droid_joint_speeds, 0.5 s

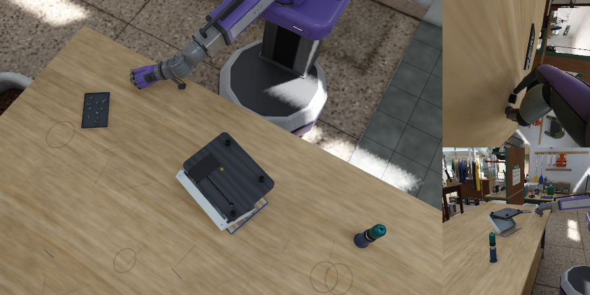R joints 18 75 56 -63 -47 18, 598 -333 12, -27 -74 -62, 94 -34 0, 14, tips 15 25 122, 15 70 123, 7 36 87, -9 31 78, -18 33 70. Torso joints 545. Base. Camera 1144 405 1300, -33 -22 -92, -52 85 -2

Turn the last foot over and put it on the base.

[0.00, 0.00, 0.000, 0.00, 0.00, 0.00, 1.00, 0.000, 0.020, 0.000, 0.001, -0.020, -0.002, 0.000, 0.000, 0.000, 0.000, 0.000, 0.000, 0.000, 0.000, 0.000, 0.000, 0.000, 0.000, 0.000]
